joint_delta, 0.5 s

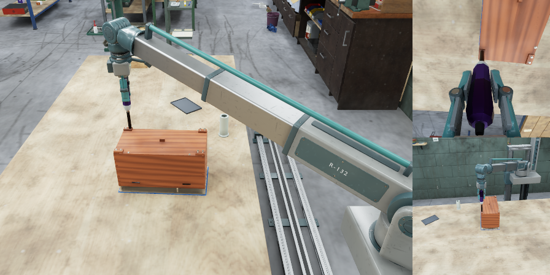R joints 37 102 252 252 -1 -102 -41, 795 -573 317, 0 -2 -100, -6 100 -2, 29. Torso joints 605. Base. Camera 537 598 899, -2 -84 -55, -100 2 0

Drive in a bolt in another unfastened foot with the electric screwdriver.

R501514491491500485499471 B500500500
